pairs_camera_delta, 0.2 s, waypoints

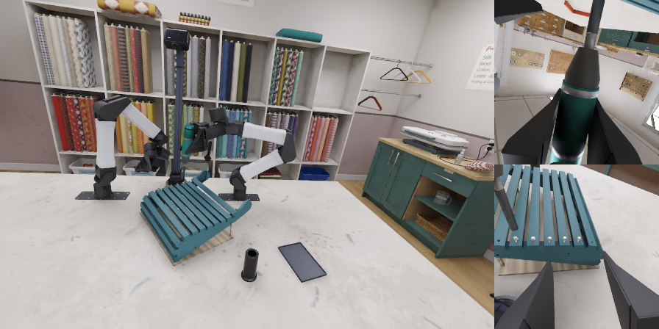R -376 25 938, 34 72 -60, -71 -22 -67, 62. L -249 -56 891, -74 34 -58, 67 41 -61, 37. Camera 556, 11 -92 -37

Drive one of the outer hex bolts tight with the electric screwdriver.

R: grip=-1 | L: position x=-4 y=+1 z=+5 rotation rx=-1.2 ry=+1.9 rz=-1.1 grip=-10
